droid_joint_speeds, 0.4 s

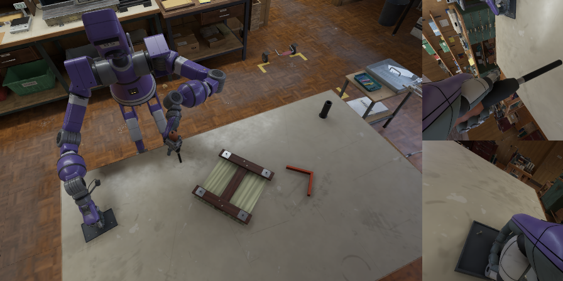R joints 65 36 -26 72 43 -57 12, 638 -311 -2, 0 10 -99, 100 -2 0, 0, tips 18 40 105, 19 52 107, 7 44 69, -10 40 61. L joints 103 48 -65 118 30 -62 -25, 630 137 312, 86 37 -35, -35 93 11, 0, tips 65 -96 79, 22 -33 77, 6 -29 71, -11 -29 68. Torso joints 383. Base. Camera 1222 73 1119, -58 18 -79, 36 93 -5

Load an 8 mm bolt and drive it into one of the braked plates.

[0.02, 0.02, 0.01, 0.06, 0.00, -0.06, 0.03, 1.00, 0.000, -0.003, 0.002, -0.002, -0.002, 0.001, 0.000, 0.000, -0.011, 0.000, 0.001, -0.007, 0.00, 0.00, 0.00, 0.00, 0.00, 0.00, 0.00, 1.00, 0.000, 0.000, 0.000, 0.000, 0.000, 0.000, 0.000, 0.000, 0.000, 0.000, 0.000, 0.000, 0.000, 0.000, 0.000, 0.000]
